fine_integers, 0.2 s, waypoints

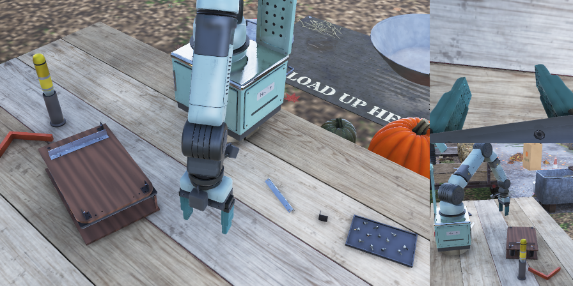R 386 273 113, 0 0 -100, -29 96 0, 80. Camera 835 708 871, -56 -51 -66, -67 75 -1
38632,27263,11254,-4624,31046,-47,8031

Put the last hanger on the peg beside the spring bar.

34495,30857,10742,-6395,30727,-45,8031
